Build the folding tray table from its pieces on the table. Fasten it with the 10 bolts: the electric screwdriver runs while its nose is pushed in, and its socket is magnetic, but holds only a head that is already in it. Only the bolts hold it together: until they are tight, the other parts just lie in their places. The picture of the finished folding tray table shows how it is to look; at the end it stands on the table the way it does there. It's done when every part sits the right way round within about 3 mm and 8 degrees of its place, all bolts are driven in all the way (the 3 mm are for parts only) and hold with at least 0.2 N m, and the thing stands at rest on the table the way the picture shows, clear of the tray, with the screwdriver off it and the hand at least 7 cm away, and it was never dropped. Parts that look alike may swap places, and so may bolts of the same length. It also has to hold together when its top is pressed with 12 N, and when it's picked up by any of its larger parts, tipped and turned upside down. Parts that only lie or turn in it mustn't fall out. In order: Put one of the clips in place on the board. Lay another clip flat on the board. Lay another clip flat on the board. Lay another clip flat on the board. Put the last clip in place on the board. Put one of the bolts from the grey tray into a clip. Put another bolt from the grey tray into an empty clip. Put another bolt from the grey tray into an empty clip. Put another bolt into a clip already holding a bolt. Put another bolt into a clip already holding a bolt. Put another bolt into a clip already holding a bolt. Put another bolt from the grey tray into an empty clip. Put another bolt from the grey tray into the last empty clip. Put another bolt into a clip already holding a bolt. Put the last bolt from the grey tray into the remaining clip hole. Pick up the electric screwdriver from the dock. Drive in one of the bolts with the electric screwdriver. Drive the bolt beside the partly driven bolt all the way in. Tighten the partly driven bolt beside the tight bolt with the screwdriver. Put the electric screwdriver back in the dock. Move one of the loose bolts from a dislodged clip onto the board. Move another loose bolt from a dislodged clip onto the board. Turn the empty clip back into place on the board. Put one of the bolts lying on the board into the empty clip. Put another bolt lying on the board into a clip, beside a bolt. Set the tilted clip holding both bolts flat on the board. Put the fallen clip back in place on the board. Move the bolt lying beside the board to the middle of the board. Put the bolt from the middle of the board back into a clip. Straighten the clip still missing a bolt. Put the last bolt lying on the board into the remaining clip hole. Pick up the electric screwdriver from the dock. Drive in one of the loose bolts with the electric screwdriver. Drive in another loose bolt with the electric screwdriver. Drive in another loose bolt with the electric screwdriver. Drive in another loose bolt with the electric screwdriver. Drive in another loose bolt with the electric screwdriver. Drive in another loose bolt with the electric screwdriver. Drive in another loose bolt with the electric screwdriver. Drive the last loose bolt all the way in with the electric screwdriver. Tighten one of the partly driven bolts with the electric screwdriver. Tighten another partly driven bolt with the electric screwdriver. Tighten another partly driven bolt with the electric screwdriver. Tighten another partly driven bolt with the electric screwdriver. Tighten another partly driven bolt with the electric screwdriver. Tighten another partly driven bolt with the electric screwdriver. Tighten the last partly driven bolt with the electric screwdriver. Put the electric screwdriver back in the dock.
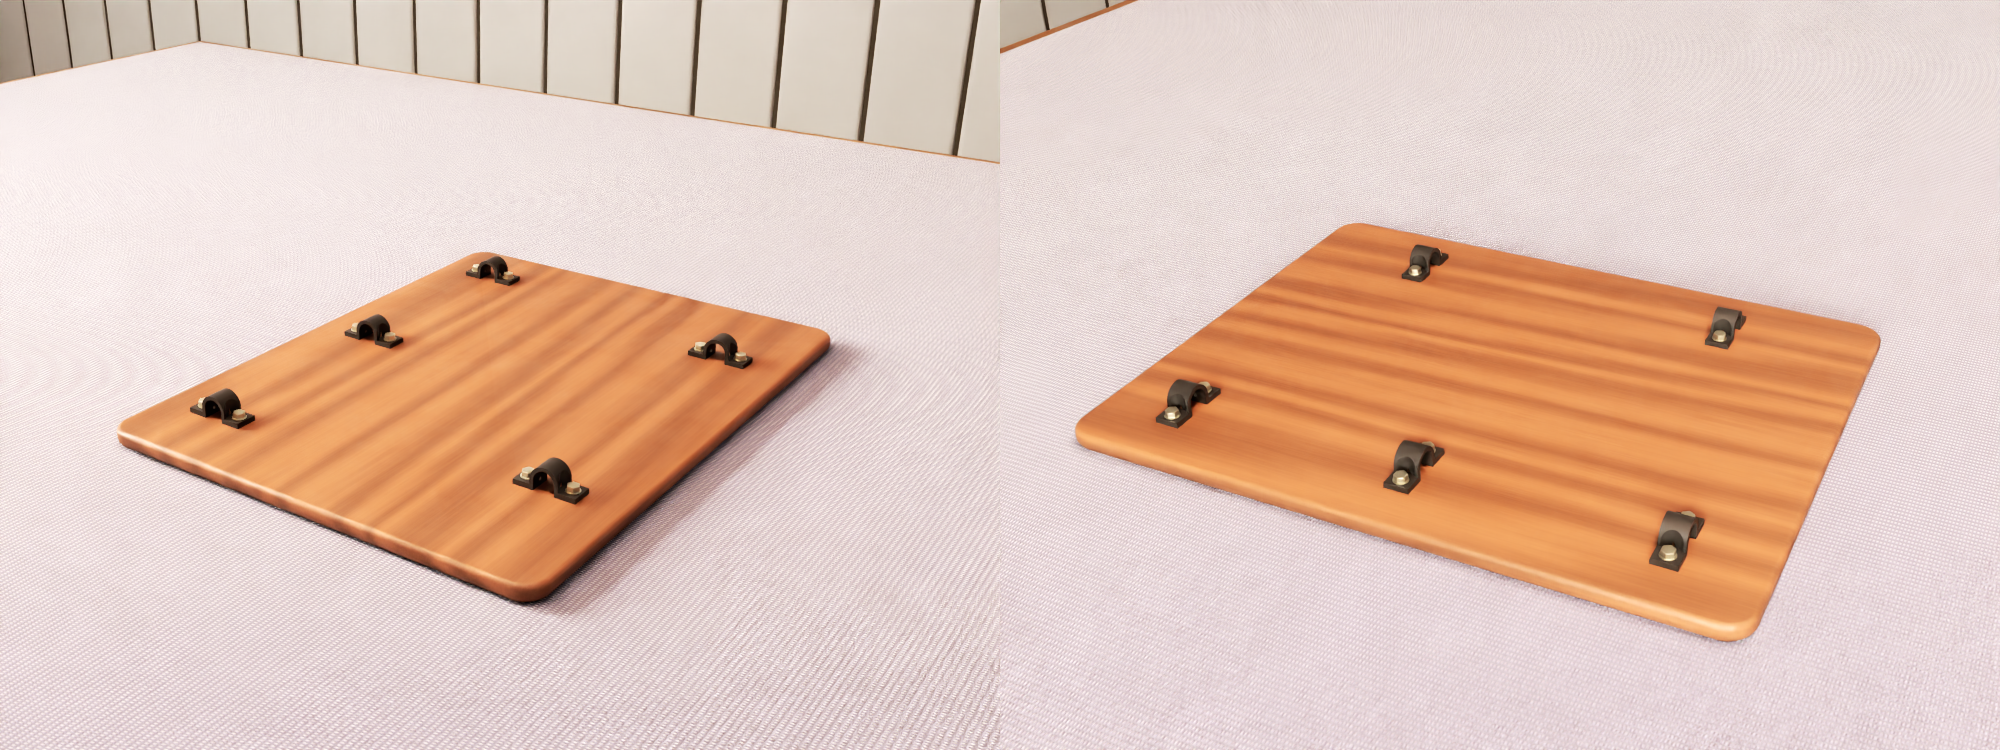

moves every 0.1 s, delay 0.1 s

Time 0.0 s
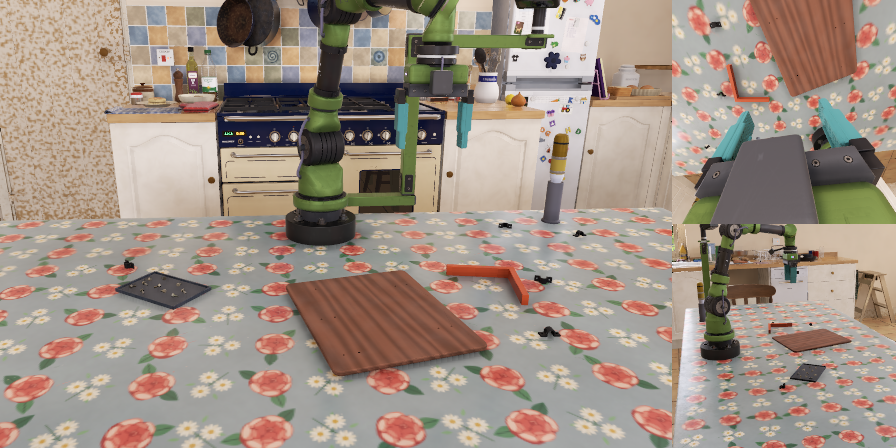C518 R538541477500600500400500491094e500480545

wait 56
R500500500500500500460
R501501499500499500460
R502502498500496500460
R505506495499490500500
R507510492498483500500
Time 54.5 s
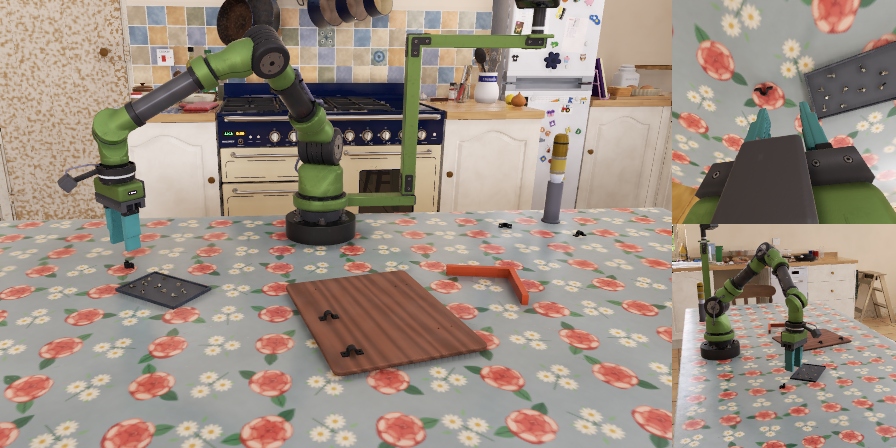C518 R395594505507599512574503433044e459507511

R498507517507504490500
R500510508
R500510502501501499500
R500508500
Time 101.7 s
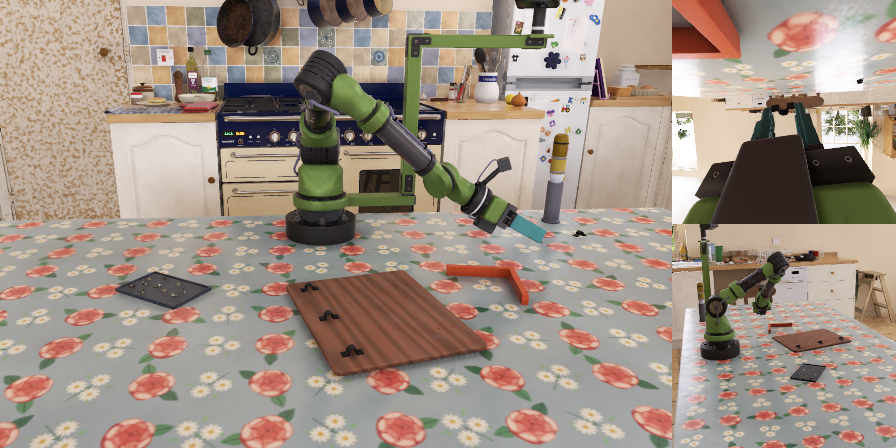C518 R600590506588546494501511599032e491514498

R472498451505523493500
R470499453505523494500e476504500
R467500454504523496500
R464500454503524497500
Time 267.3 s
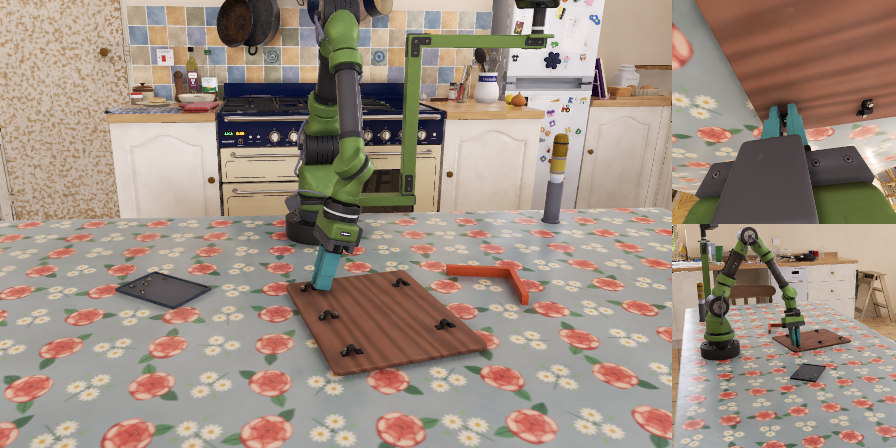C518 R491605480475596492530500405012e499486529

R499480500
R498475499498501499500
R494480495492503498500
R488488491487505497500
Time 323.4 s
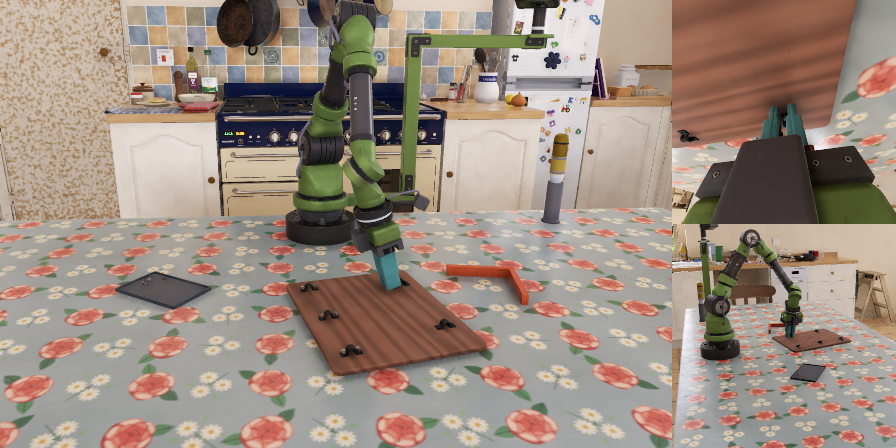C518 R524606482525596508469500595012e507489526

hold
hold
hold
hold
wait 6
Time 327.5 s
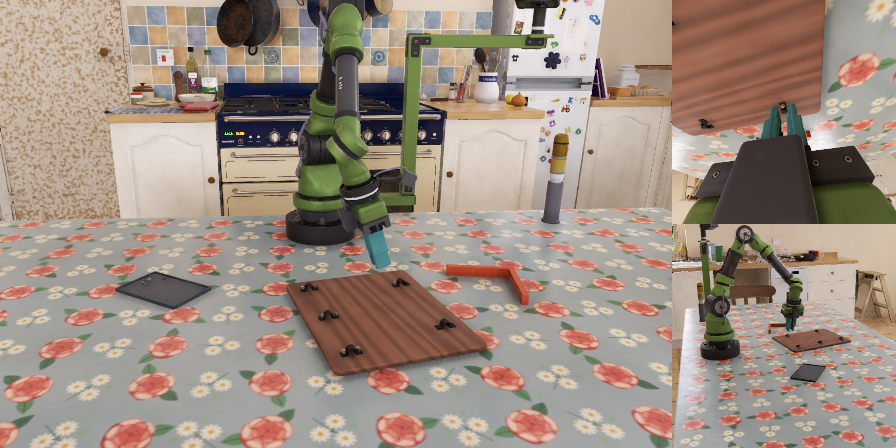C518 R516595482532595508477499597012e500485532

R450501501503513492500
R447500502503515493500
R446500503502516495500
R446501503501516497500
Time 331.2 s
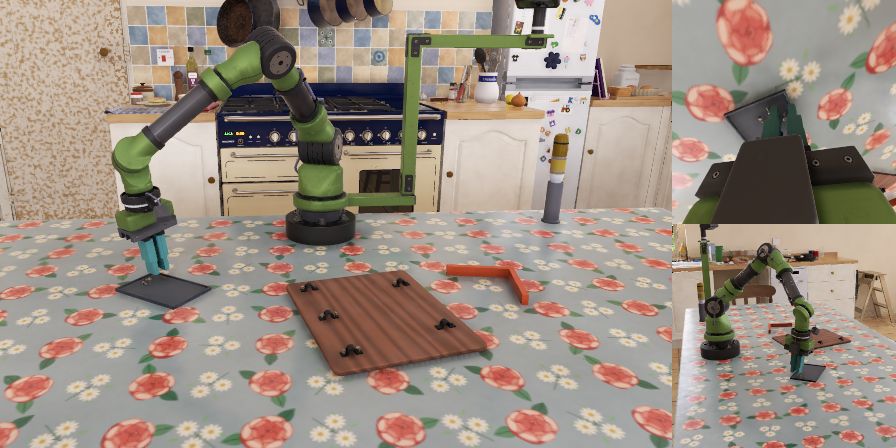C518 R413605495509599511563486576012e468503510

R503504497
R503504498
R502505498
R501504499
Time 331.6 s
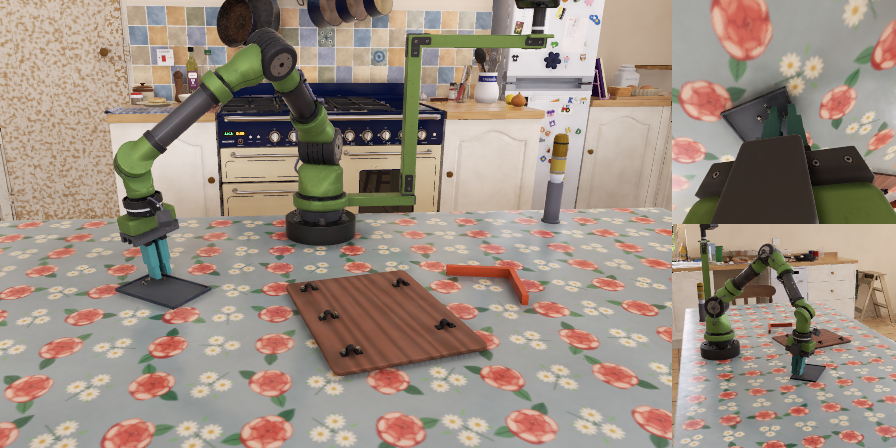C518 R414607493509599511563486576012e469504509

R500503500
R500503500
R500503500
R500502500
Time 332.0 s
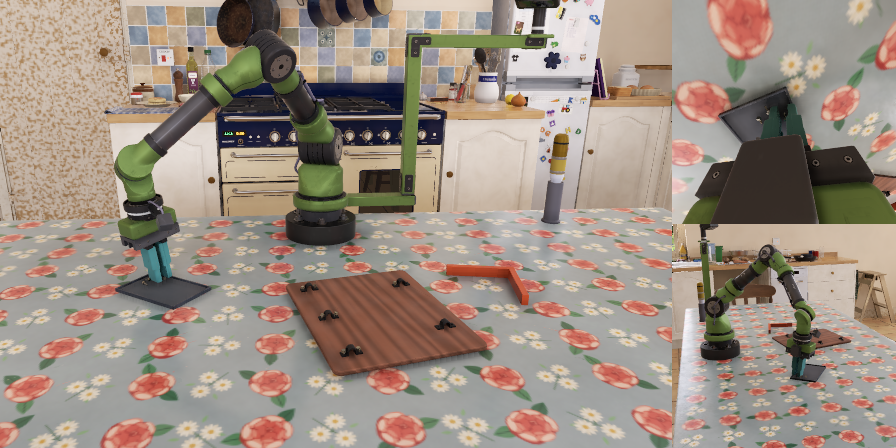C518 R414608493509599511563486576012e468505508

R500503500
R500504500
R500500500
hold
hold
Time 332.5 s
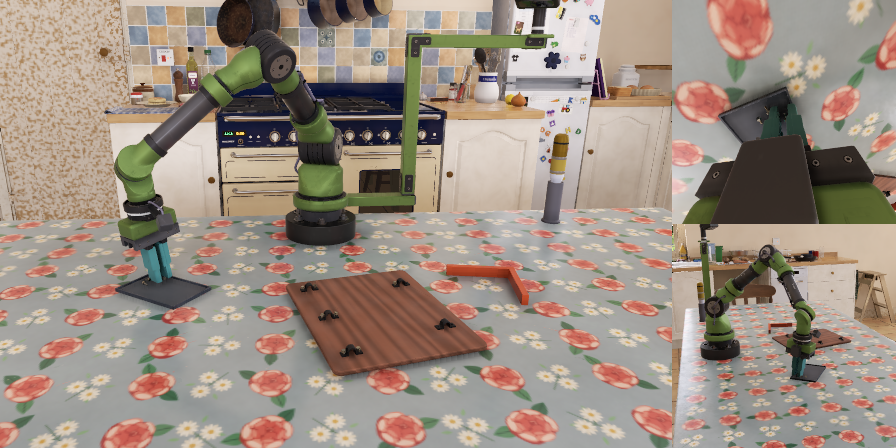C518 R414608493509599511563486576012e468505508

hold
hold
R500500500500500500488
hold
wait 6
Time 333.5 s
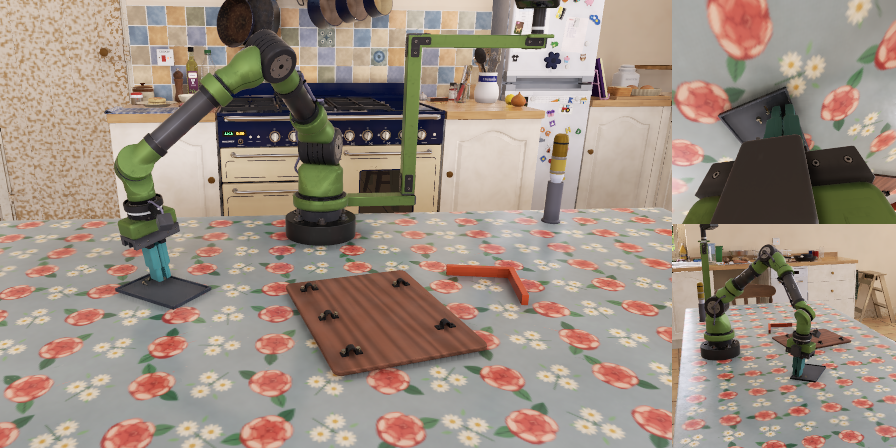C518 R414608493509599511563486576006e468505508

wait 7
R500499500
R500497500
R501494499
R502494497
R502496494
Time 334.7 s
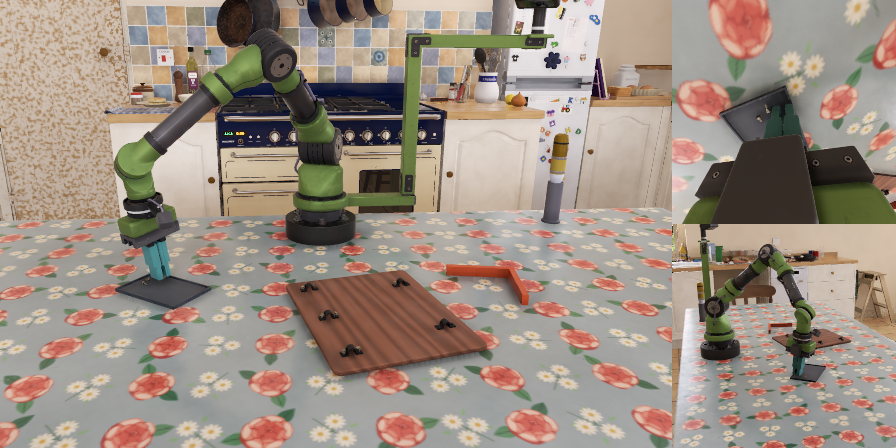C518 R414606493509599511563486576006e469504509

R502498493
R502501494
R502503495
R501503496
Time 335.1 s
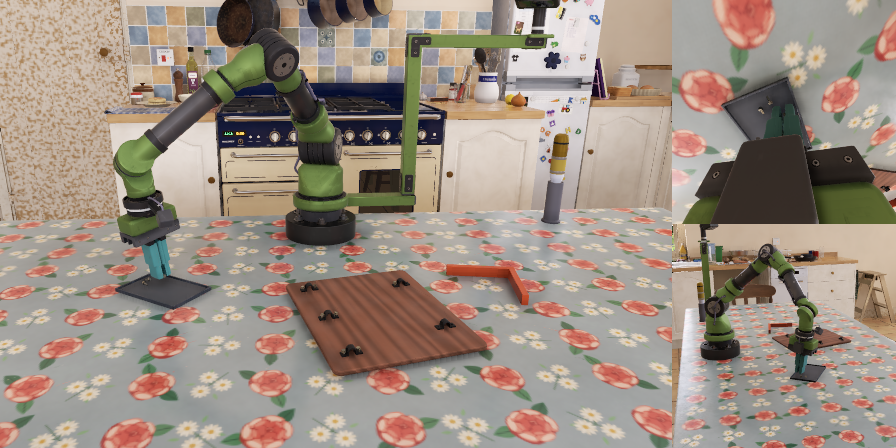C518 R415606490509599511563486576006e470505508

R501503498
R500503500
R500504500
hold
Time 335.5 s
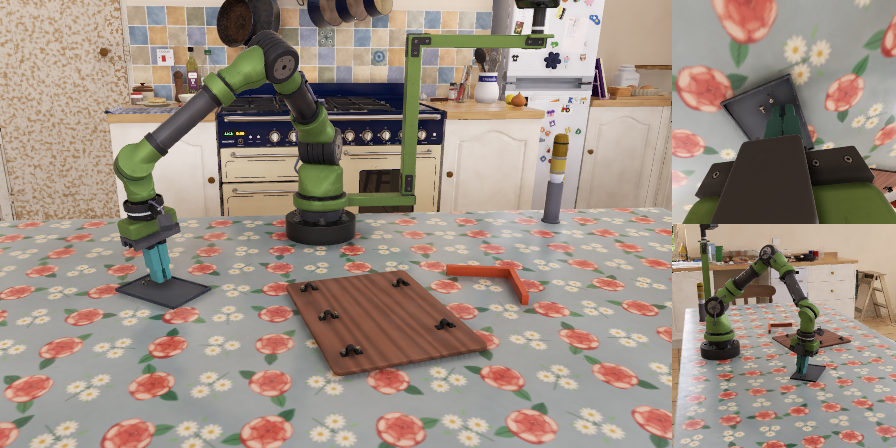C518 R416607490509599511563486576006e470505508

R500502500
hold
R500501501500500500515
R500501501500500500506
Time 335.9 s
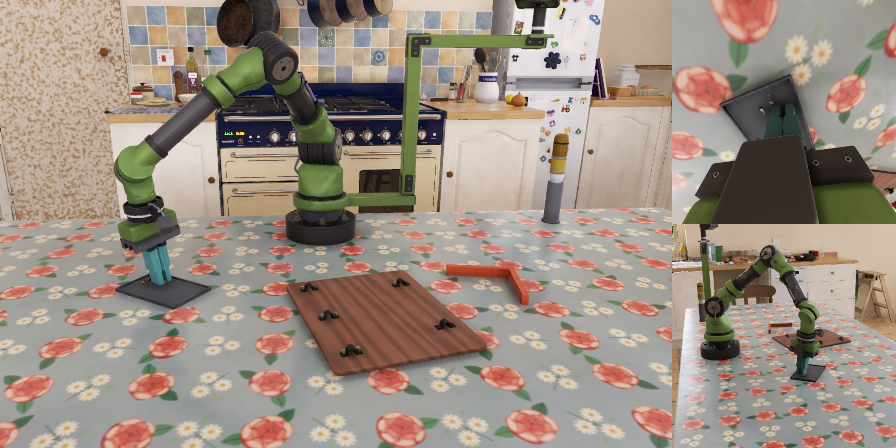C518 R416608490509599510563486576006e469506507

hold
hold
hold
hold
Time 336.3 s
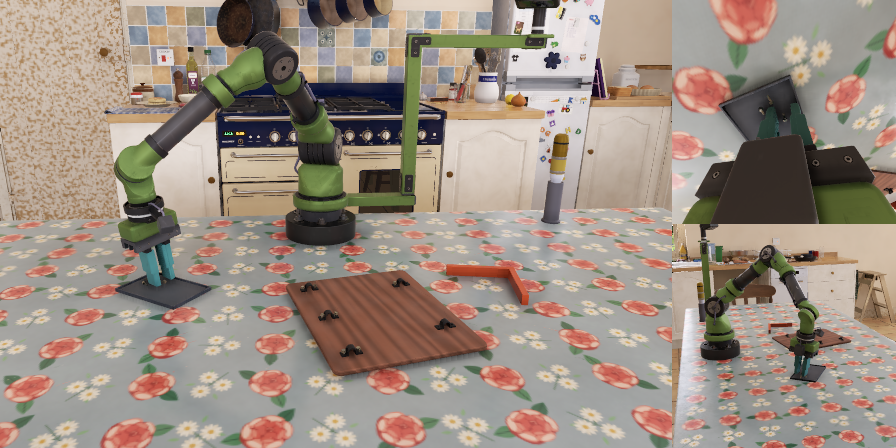C518 R416608490509599511563486576012e469506507

hold
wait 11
R500500500501500501500
R500499500503500504500
R500498500505499508500
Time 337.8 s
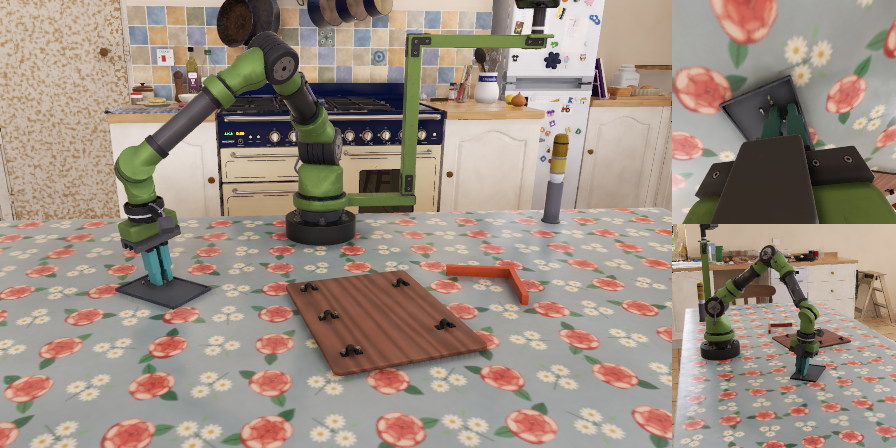C518 R415608490506599512563486576012e471506507

R500498499506499511500
R499498500507499512500
R499498500508499514500
R500498500509499515500
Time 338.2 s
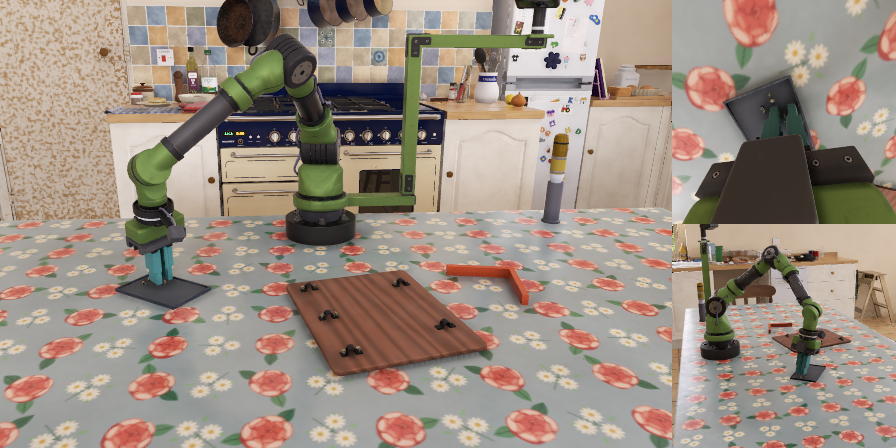C518 R415607490489597523564490576012e481508503

R500498499509498516500
R500498500509498516500
R500498500509499515500
R500498500509499515500
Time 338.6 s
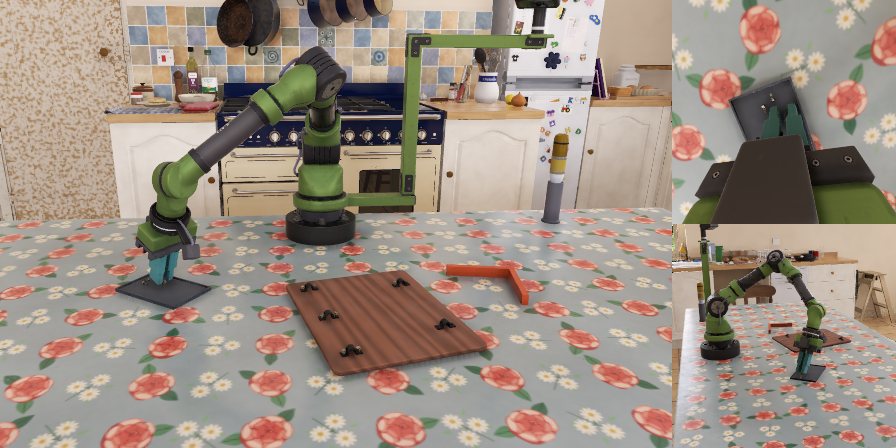C518 R415606490470589533564494576012e491512499

R500498499509499515500
R501499499509499515500
R501499499509499514500
R501499499508499513500
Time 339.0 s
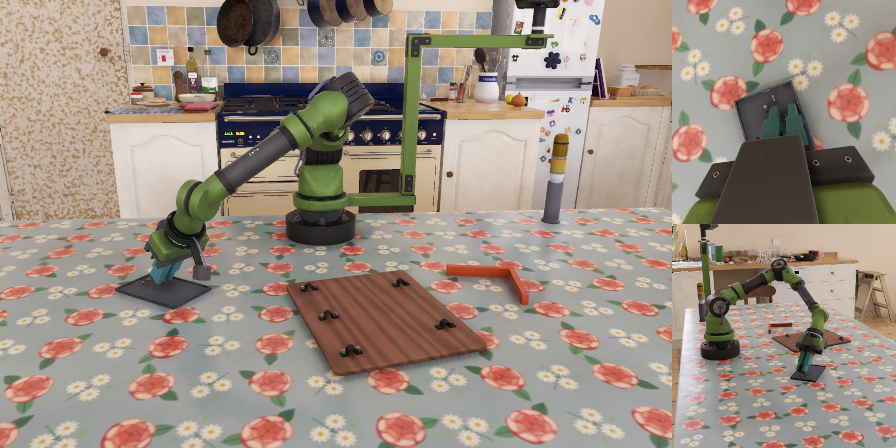C518 R415605489449573545564497577012e506525494

R501499500506499511500
R501499500506499509500
R500500500504499507500
R500500499502500504500
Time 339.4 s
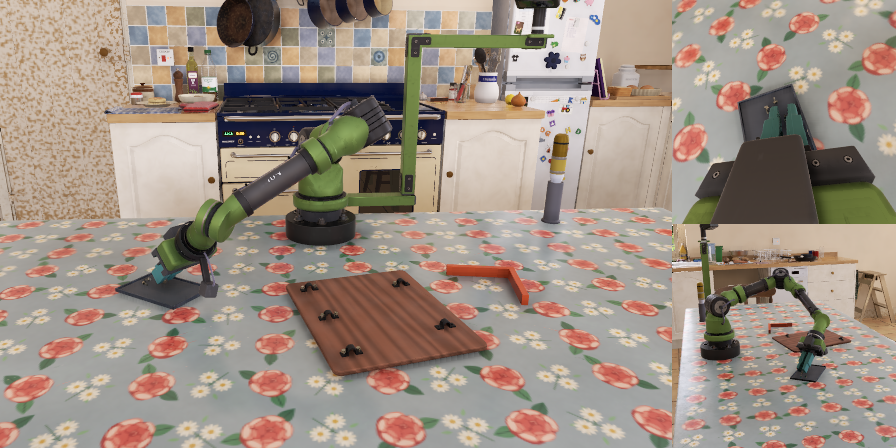C518 R416605489439562550563500577012e512534492

R500501500501500502500
R500502500
R500503500
R500503500
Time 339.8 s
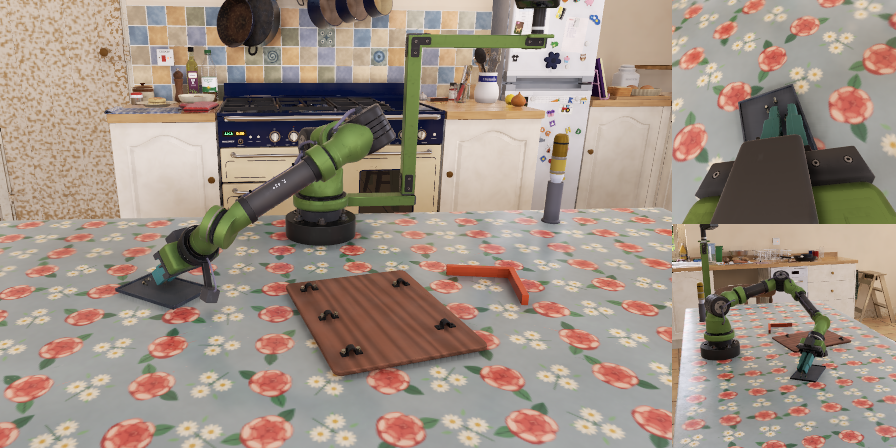C518 R416605489438560551563500577012e513536492

hold
R501503500
R501504500
R500500500500500500500
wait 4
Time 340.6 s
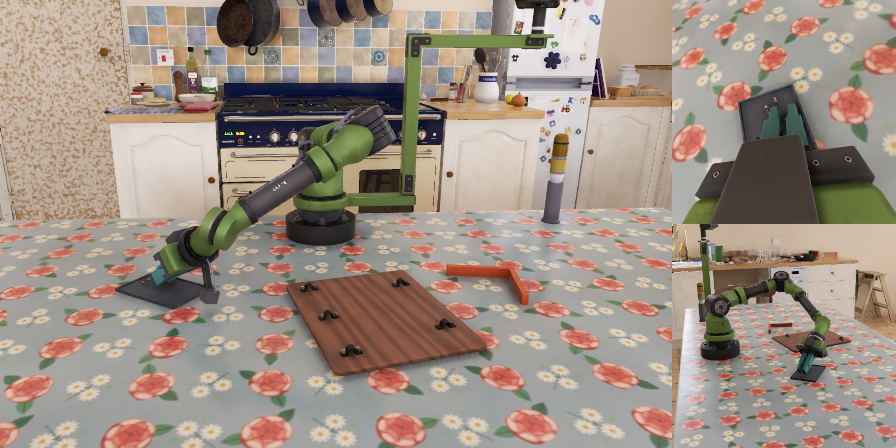C518 R416605489438560551563500577012e513536492

hold
R500500500500500500488
hold
hold
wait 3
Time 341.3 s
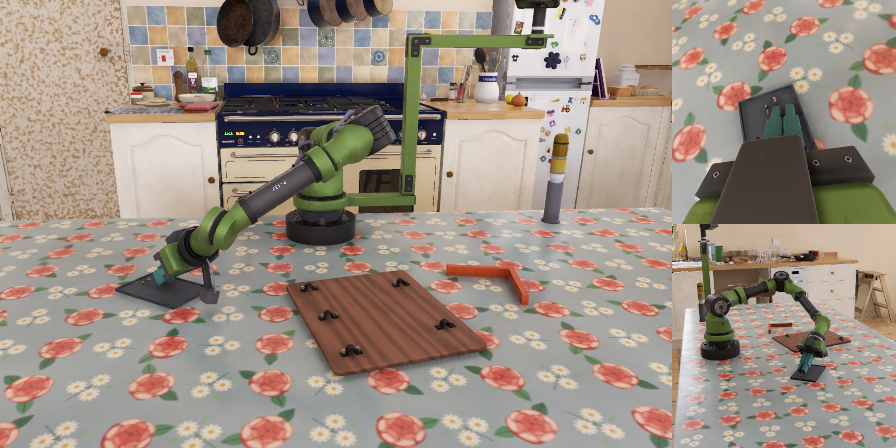C518 R416605489438560551563500577006e513536492

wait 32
R500499500
R500496500
R500489500e505499502
R500479499e509500503
R501473498e511499504
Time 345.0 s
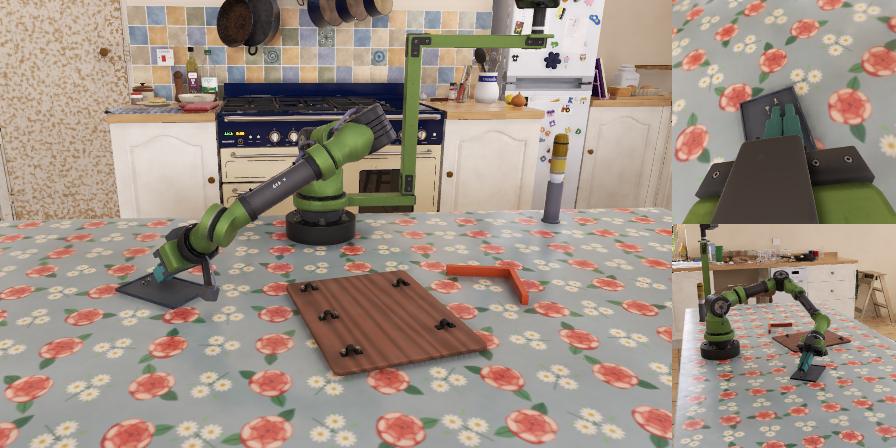C518 R416602489438560551563500577006e515536493

R504474494499499498500e510497505
R508480488497496497500e510494506
R515490479495493494500
R523498472494491492500
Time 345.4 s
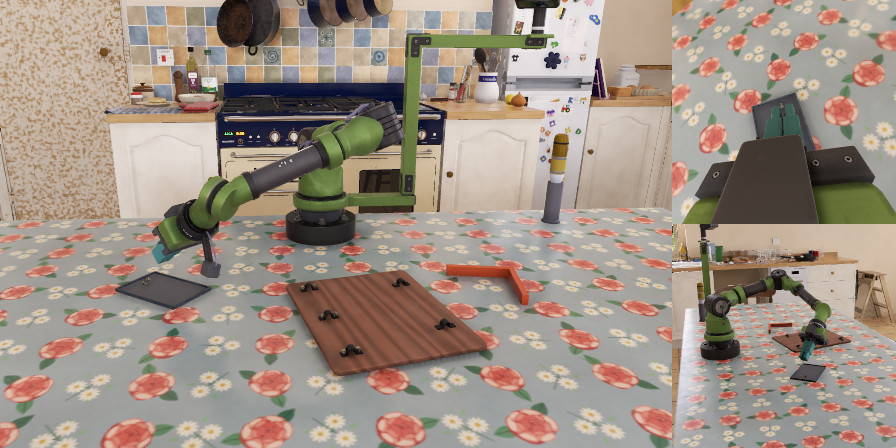C518 R418592485438563546560501580006e519532495

R531502466493489489500
R536503463492488488500
R540503462492488487500
R543503464493487486500
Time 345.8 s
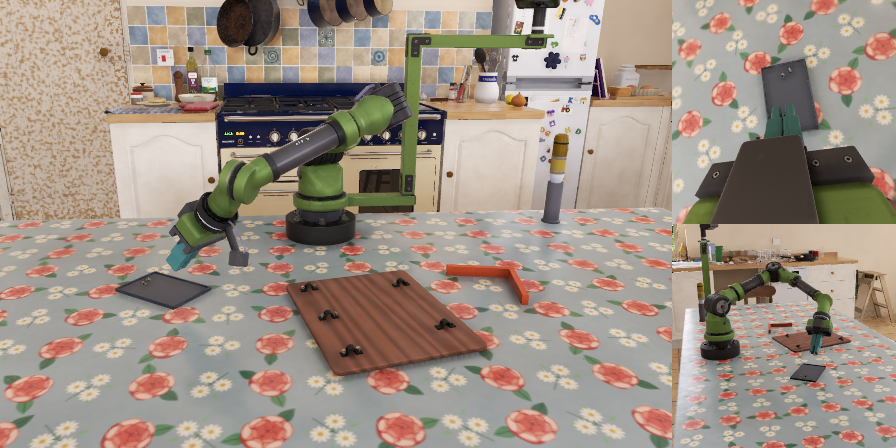C518 R432593470443577529547501588006e522523501

R545503465494487486500
R546503467495487486500
R548503469496488486500
R550502473496488485500
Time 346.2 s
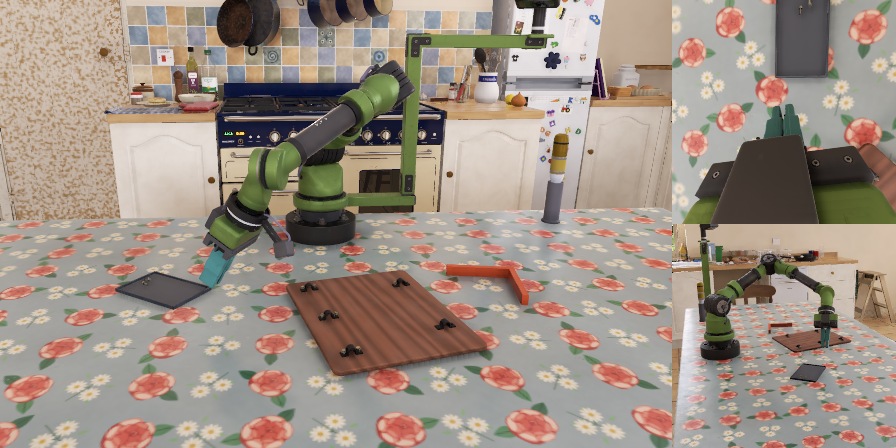C518 R451594456456589512529502596006e522515505

R551501476497488485500
R552501479497488486500
R554501483498488486500
R555501486499488485500
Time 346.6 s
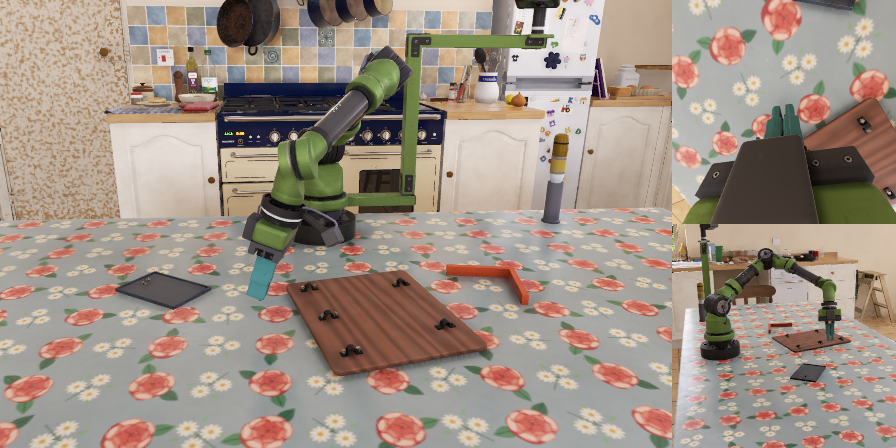C518 R470595446472596502514502599006e521511508

R555501489500489485500
R555501491501489486500
R557500494501488486500
R558500497502488486500
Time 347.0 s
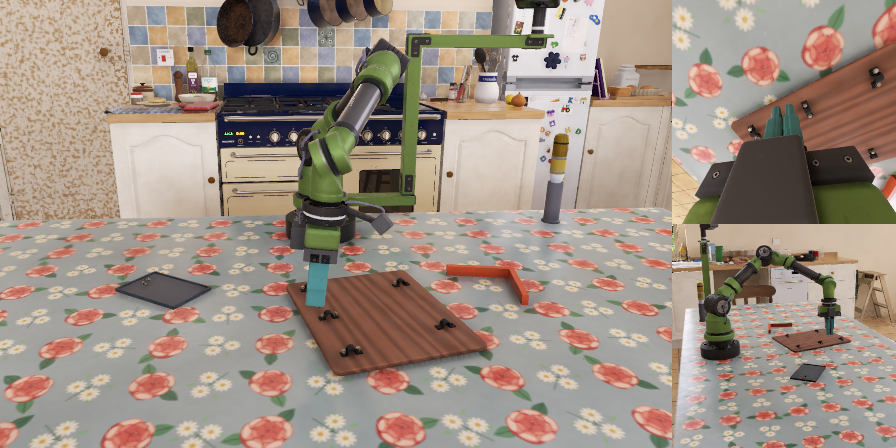C518 R496595440495600499495501600006e520508510

R559500498502489486500
R556499500503489487500
R551499503503490488500
R544499504503491489500
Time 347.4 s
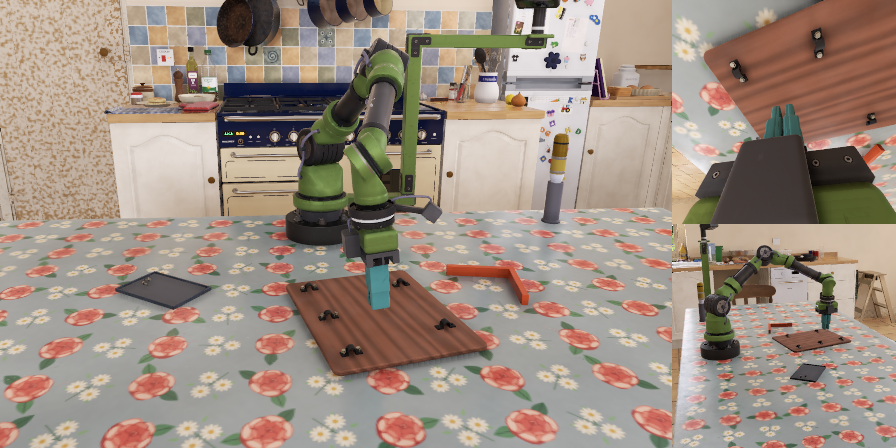C518 R518595439512599502481500598006e520508510

R534500504503493492500
R523503503502496495500
R513511502501498497500e506508497
R506516501
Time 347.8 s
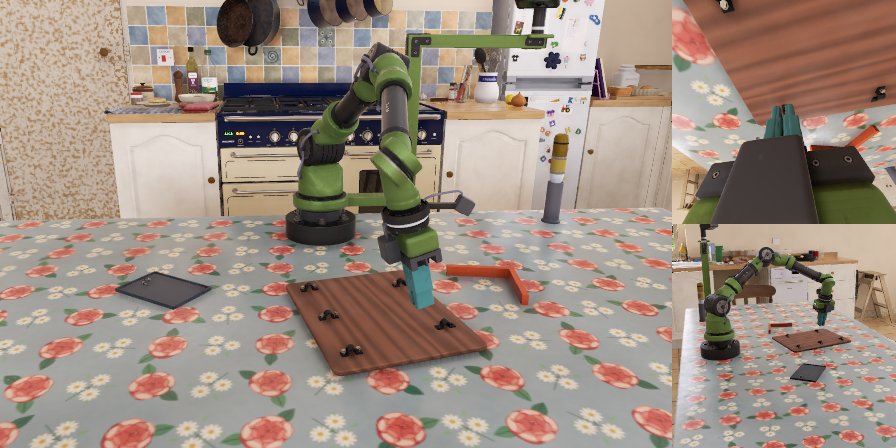C518 R534596441524597508470500596006e521511508

R502514500
R500509500
R500504500
hold
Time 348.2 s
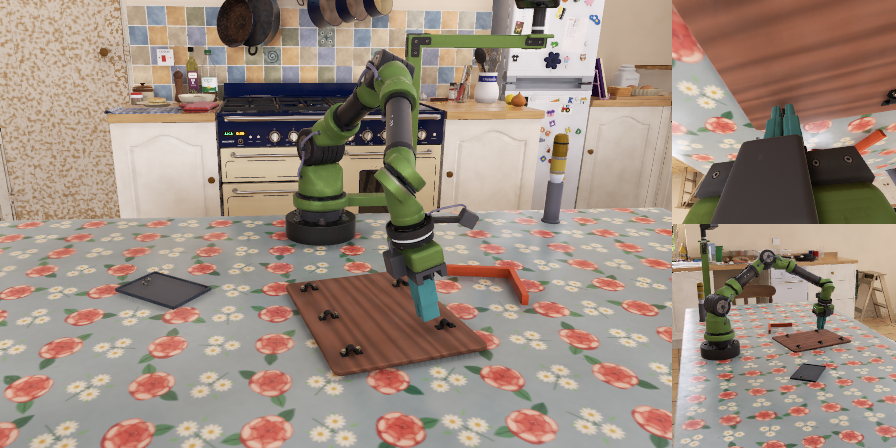C518 R535601441525597508470500595006e522513507

hold
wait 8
R501502500
R503503501
R504504502
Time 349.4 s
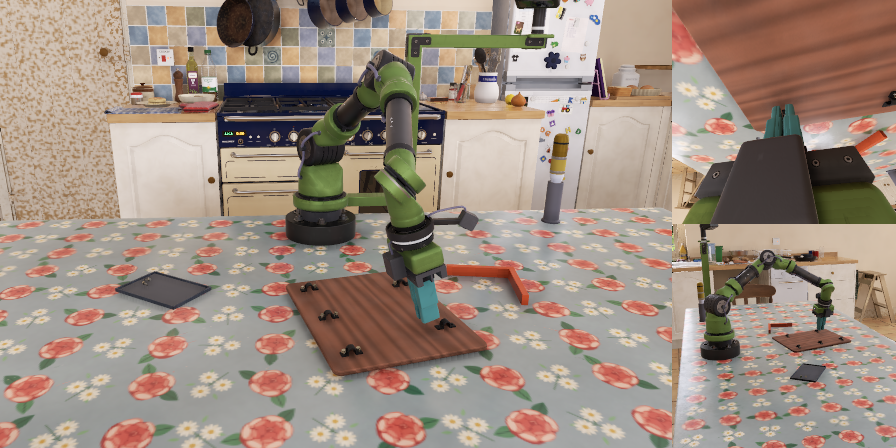C518 R535601441524597508470500595006e523513507

R504504502
R504505502
R503504501
R502504501
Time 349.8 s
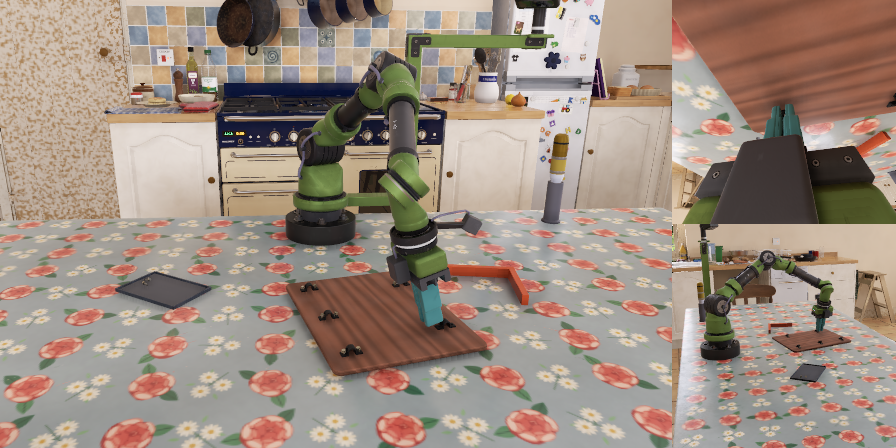C518 R537603442524597508470500595006e524514507

R502503500
R501503500
R500502500
hold
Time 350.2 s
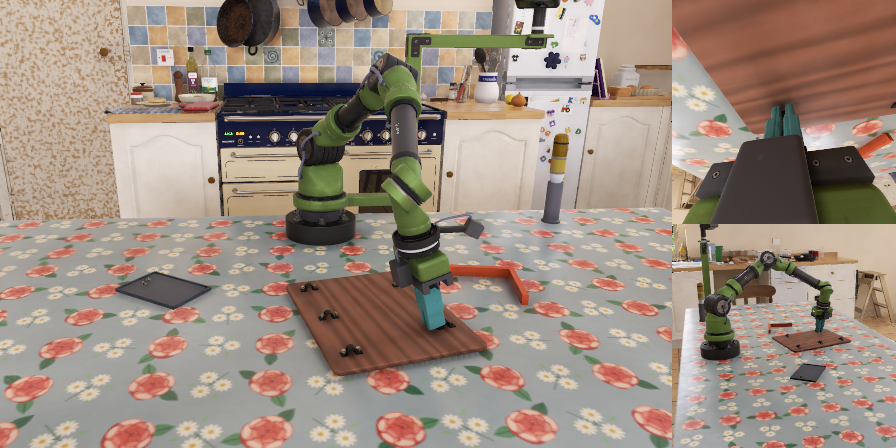C518 R537605442524597508470500595006e524514507

R500502500
R500502500
R500502500
R500502500
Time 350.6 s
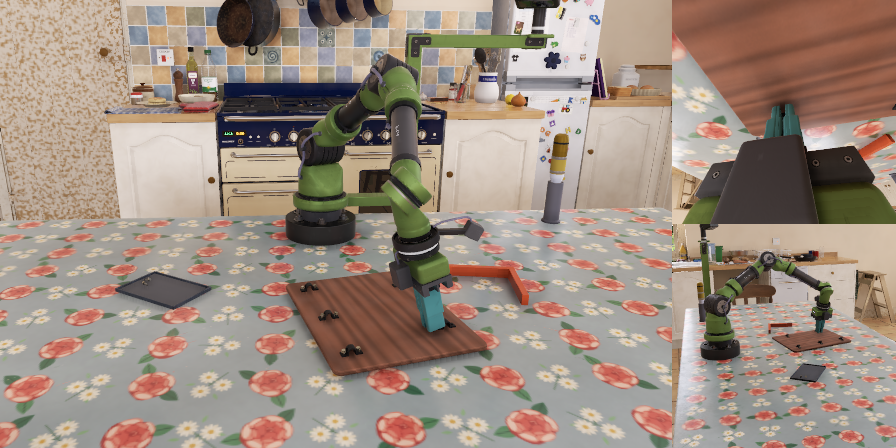C518 R537605442525597508470500595006e524515507

R500502500
R500502500
hold
hold
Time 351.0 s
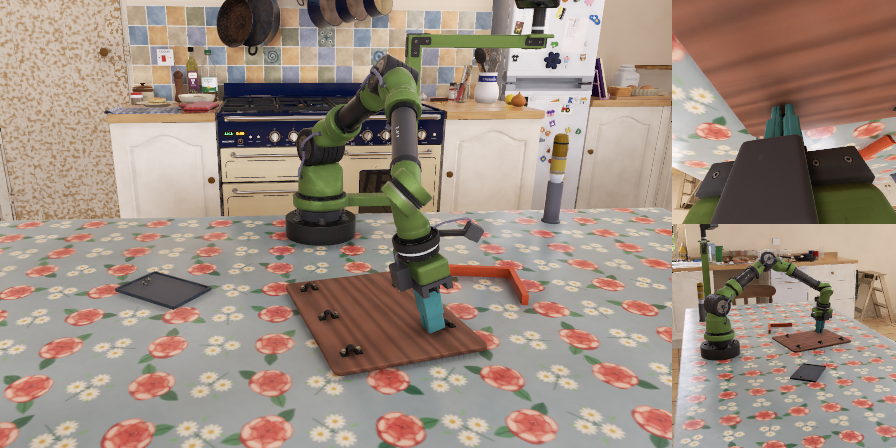C518 R537606442525597508470500595006e524515507

hold
hold
hold
Re493498497
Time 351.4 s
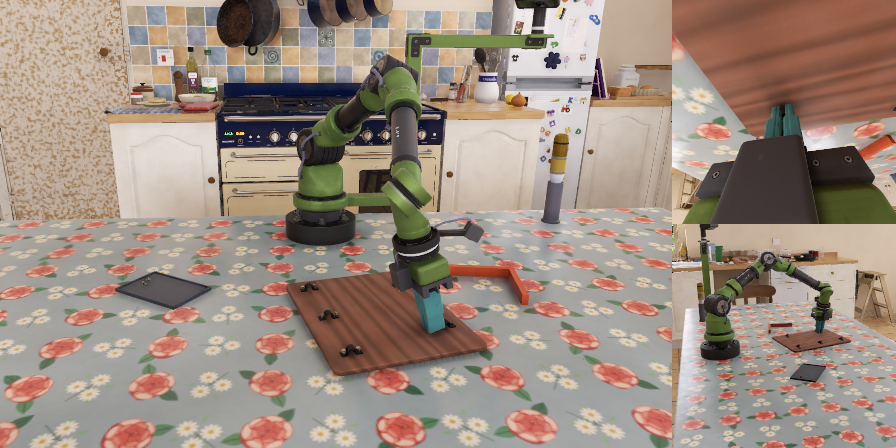C518 R537606442524597508470500595006e524515507

R500502500500500500515
R500502500500500500506
hold
hold
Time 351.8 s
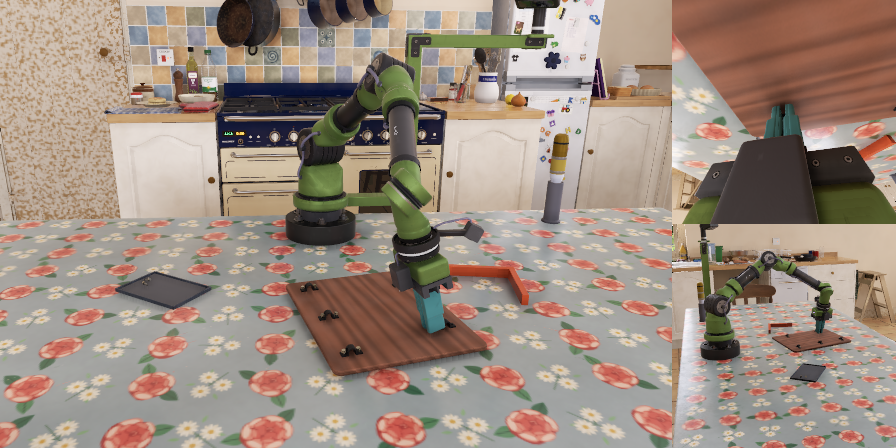C518 R537606442524597508470500595014e523514506

hold
hold
hold
hold
